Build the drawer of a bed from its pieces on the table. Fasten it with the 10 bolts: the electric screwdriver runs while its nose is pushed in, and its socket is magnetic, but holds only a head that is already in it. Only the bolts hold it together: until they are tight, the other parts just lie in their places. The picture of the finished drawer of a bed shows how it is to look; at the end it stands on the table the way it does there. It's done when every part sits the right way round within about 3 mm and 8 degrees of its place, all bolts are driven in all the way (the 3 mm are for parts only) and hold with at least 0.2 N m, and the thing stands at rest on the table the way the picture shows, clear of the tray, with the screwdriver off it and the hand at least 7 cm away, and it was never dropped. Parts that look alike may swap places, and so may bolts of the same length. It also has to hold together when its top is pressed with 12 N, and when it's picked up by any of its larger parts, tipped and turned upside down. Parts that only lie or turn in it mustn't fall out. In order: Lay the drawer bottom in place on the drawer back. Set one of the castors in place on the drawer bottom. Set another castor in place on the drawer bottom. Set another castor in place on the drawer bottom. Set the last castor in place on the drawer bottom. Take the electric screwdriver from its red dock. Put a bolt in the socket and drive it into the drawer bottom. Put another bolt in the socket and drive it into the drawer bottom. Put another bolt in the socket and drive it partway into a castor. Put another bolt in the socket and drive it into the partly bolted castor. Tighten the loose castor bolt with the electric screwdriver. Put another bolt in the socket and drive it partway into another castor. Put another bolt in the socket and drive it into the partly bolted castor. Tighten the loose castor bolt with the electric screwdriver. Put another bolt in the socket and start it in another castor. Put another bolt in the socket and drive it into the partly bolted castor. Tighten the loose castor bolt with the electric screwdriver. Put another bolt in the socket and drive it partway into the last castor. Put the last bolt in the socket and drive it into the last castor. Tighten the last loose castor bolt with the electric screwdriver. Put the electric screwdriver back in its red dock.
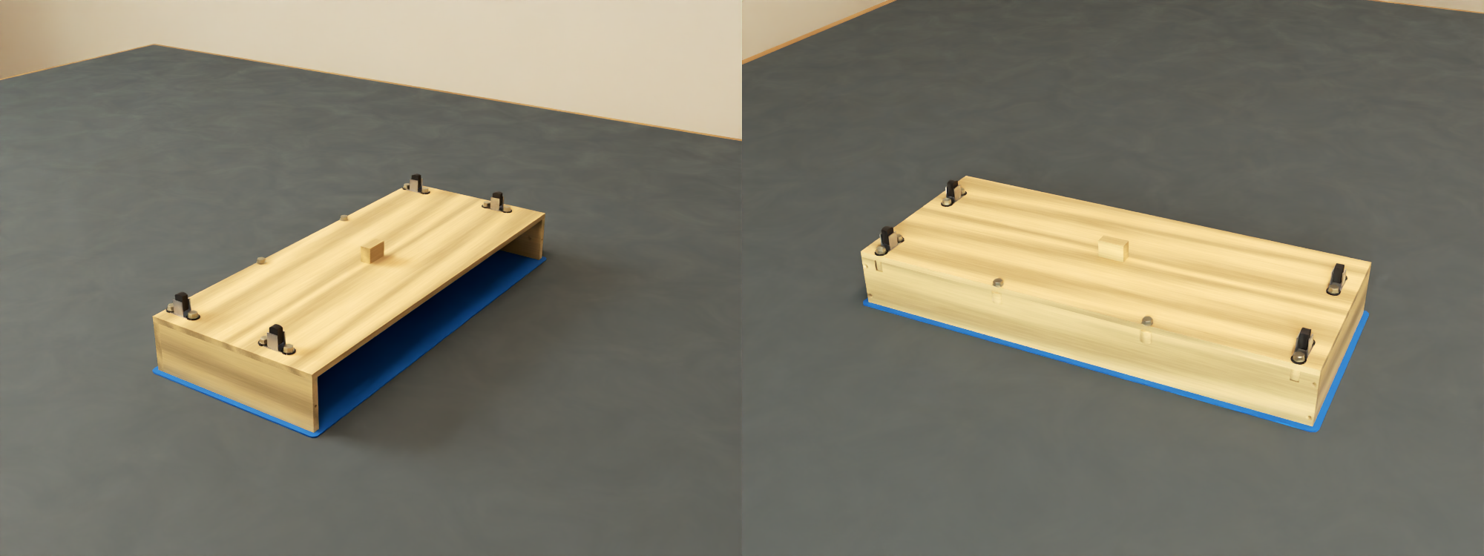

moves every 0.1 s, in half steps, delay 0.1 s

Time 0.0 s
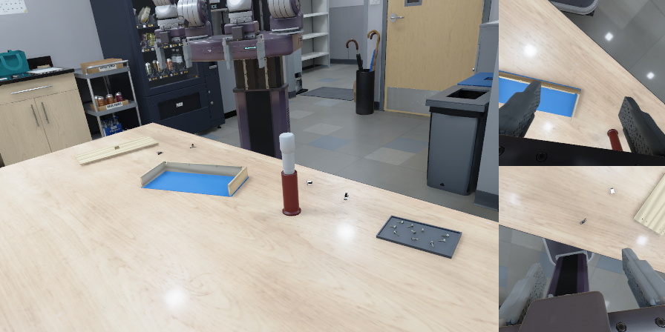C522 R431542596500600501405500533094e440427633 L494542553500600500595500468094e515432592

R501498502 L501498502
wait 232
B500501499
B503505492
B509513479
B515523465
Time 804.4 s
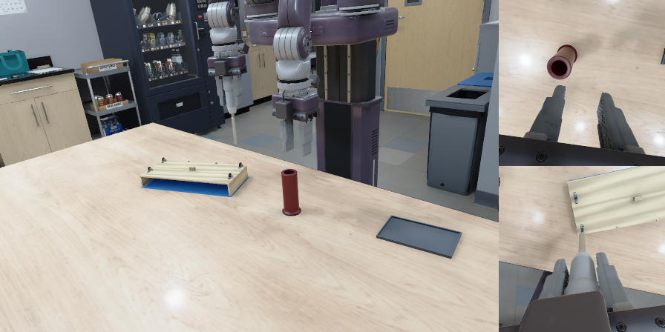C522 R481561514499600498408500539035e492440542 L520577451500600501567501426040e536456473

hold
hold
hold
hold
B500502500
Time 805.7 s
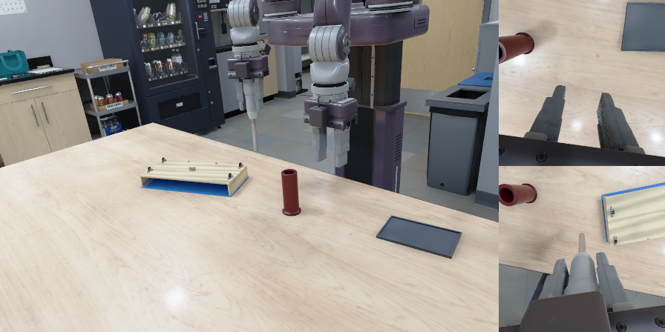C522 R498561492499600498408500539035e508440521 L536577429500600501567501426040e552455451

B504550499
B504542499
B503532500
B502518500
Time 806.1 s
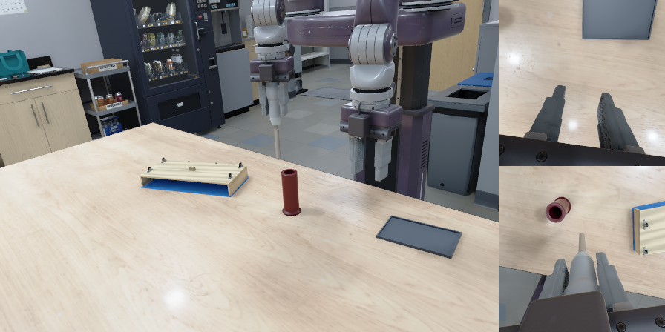C522 R511561475499600499408499539035e521440503 L550577411500600501567501426040e565455434

hold
hold
hold
hold
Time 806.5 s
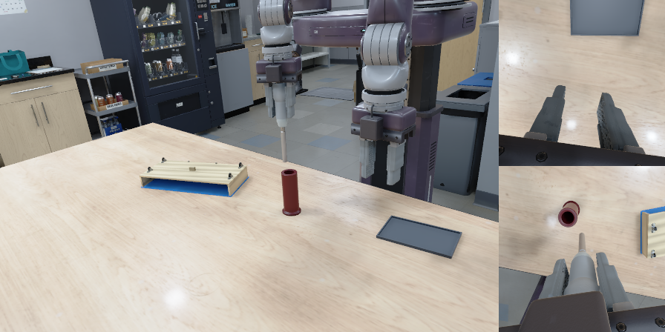C522 R513561471499600498408500539035e523440499 L552577408500600501567500426040e567455430

L506500496500500500500
hold
hold
hold
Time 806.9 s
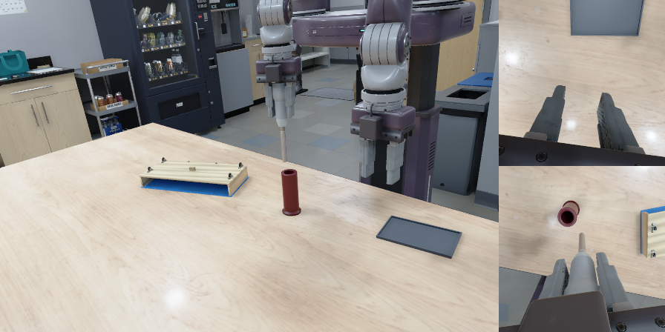C522 R513561471499600498408500539035e524440499 L552577408500600501567500425040e568455430

hold
hold
hold
hold
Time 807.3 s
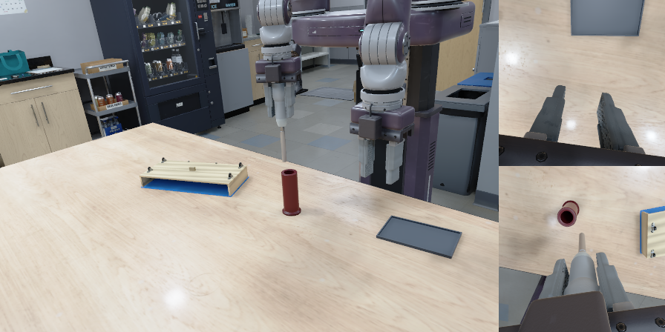C522 R513561471499600498408500539035e524440499 L552577408500600501567500425040e568455430

hold
R499494506
R497490512500496500500
R495486515500494500500
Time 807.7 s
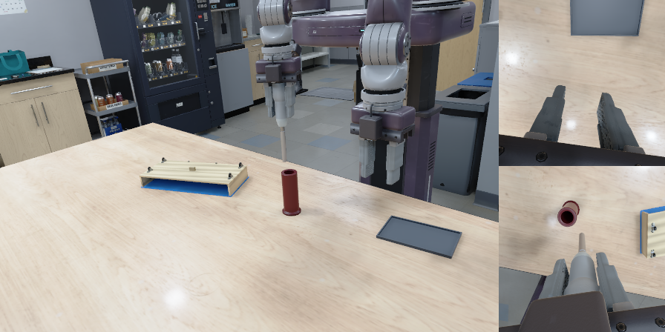C522 R513561471499600498408500539035e524440499 L552577408500600501567500425040e568455430

R496484518500492500500
R499484511500490500500
R504484495500490500500
R510488478502492501500
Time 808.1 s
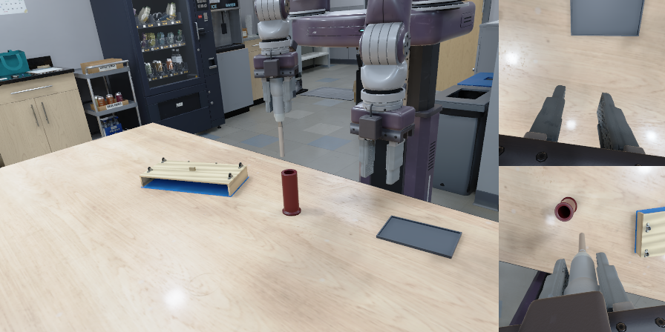C522 R512558474499600498406500533035e523437502 L552577408500600501567500425040e568455430

R516494461
R518498457
R512500470
R507500485
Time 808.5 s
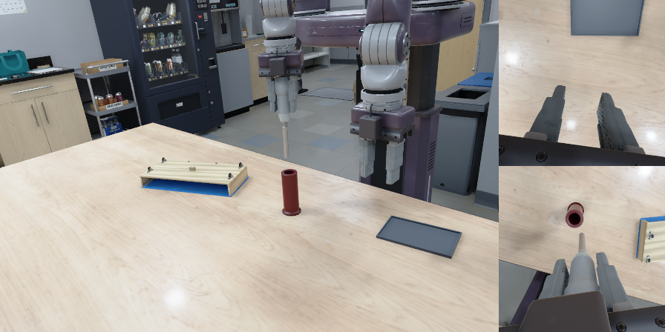C522 R515557467499600499405499530035e526438499 L552577408500600501567500425040e567455430

R503498497
hold
hold
hold
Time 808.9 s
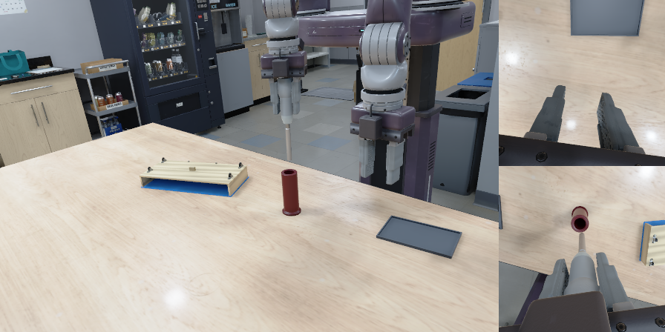C522 R516558464499600499405499530035e527439498 L552577408500600501567500425040e568455430

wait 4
R499498502
R498506495
R495514487
R494524484
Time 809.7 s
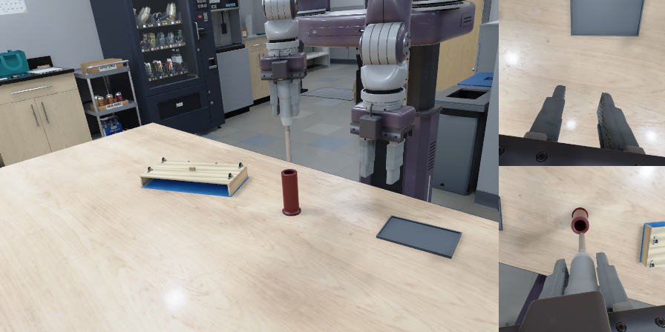C522 R515559463499600499405499530035e526440497 L552577408500600501567500425040e568455430

R493532486497500501500
R496536494
R498540499
R499546502
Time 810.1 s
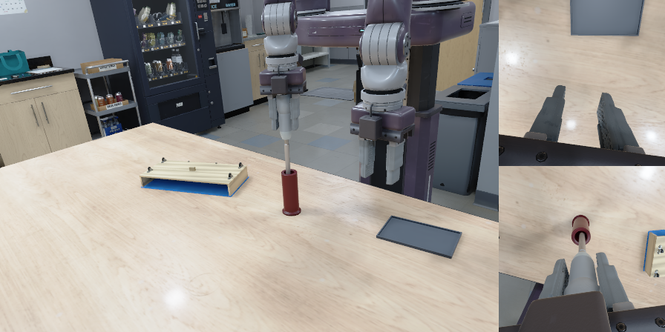C522 R514567460499600498405499530035e525447493 L552577408500600501567500425040e568455430

R500548504
R501546503
R501544503
R501544503
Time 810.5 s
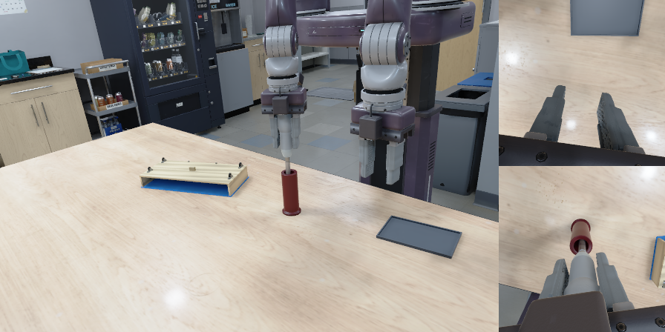C522 R514578460499600498405499530035e524456489 L552577408500600501567500425040e568455430

R499540502
R499532502
R500522504
hold
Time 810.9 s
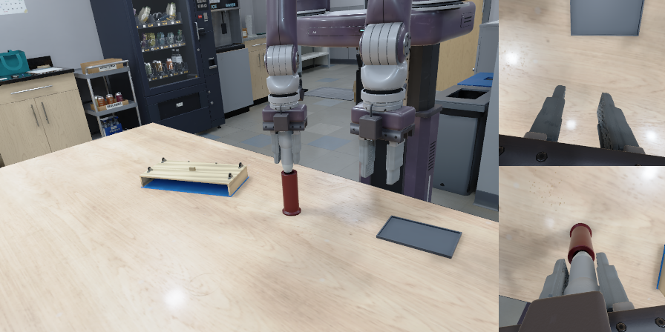C522 R514587460499600498405499530035e523464487 L552577408500600501567500425040e568455430

hold
hold
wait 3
R501498503
R501502503
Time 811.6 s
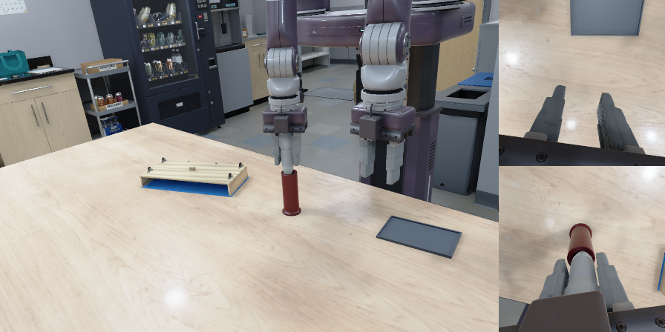C522 R514588460498600498405499530035e523465487 L552577408500600501567500425040e568455430

R501504503
R501504503
R503508503
R503510503
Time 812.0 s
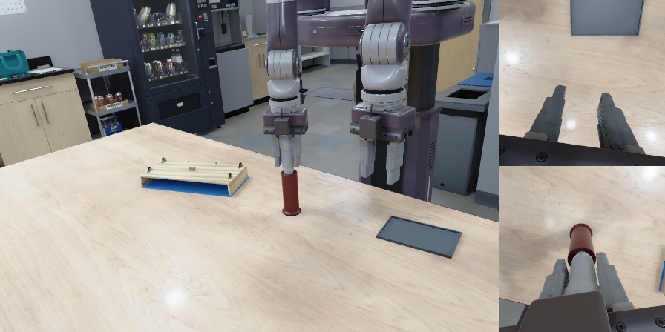C522 R514589460499600498405499530035e523467486 L552577408500600501567500425040e568455430

R501508503
R499498502
hold
hold
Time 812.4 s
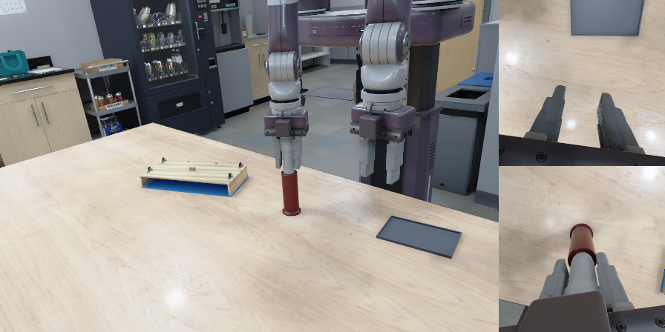C522 R515590460498600498405499530035e523468486 L552577408500600501567500425040e567455430

hold
hold
hold
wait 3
R501498503500500500531
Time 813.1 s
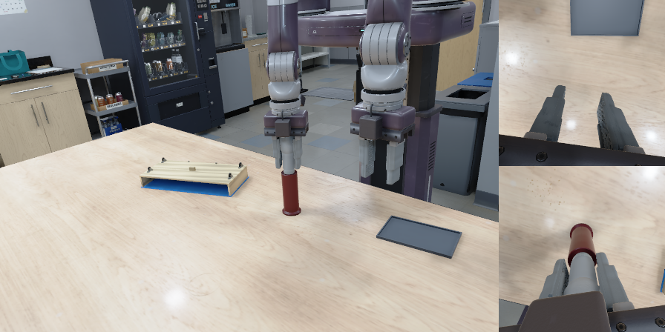C522 R515590460499600498405499530035e523467486 L552577408500600501567500425040e568455430

hold
hold
hold
R501496503
R501488503
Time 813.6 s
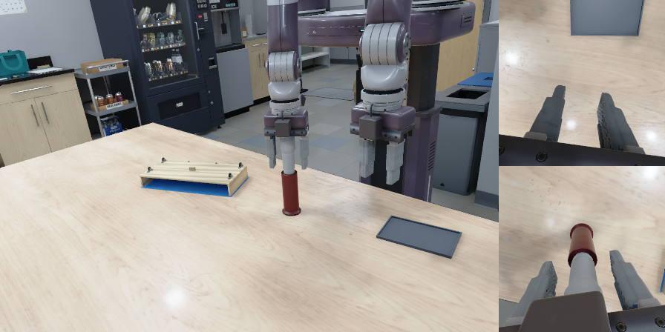C522 R515590460499600498405499530066e523467486 L552577408500600501567500425040e568455430

R502476501
R502464501
R502452501
R503440503
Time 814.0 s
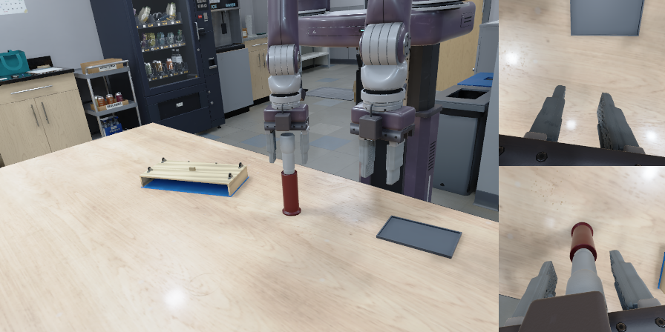C522 R515585460499600498405499530066e524463487 L552577408500600501567500425040e568455430

R503432503
R501430503
R500434504
R498444504
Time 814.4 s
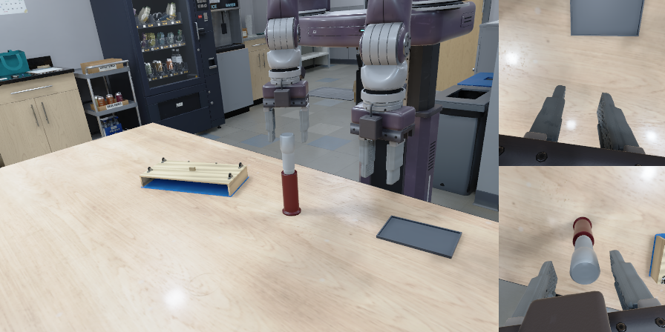C522 R515571460498600498405499530066e525451491 L552577408500600501567500425040e568455430

R497458503
R499472502
R500482500
hold
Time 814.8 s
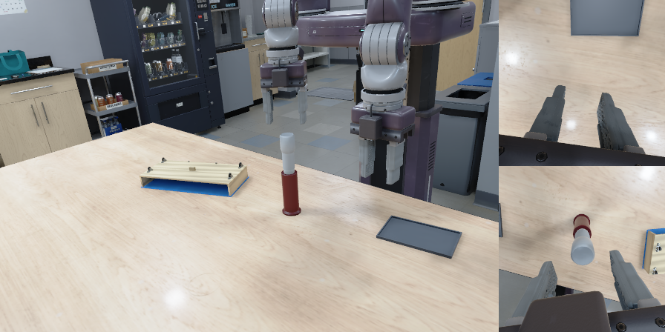C522 R515562460499600498405499530066e526444495 L552577408500600501567500425040e568455430

hold
hold
hold
hold
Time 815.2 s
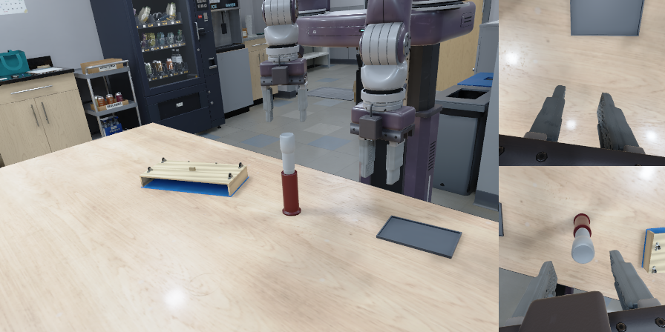C522 R515561460499600498405499530066e526443495 L552577408500600501567500425040e568455430

hold
hold
hold
hold
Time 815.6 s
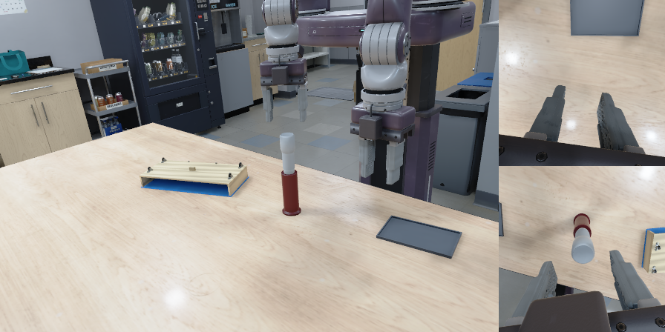C522 R515561460499600498405499530066e526443495 L552577408500600501567500425040e568455430

done
